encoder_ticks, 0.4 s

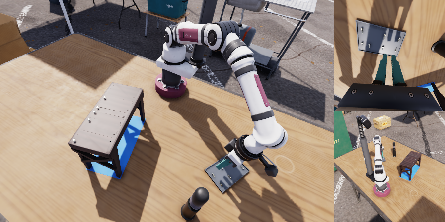R joints -52 60 61 -29 81 141, 321 375 60, -2 -18 -98, 94 -34 4, 12. Camera 645 293 619, -59 -28 -76, -49 87 7
1457,2728,2738,1721,2974,3656,12

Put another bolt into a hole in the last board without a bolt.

1447,2762,2727,1789,2928,3791,12
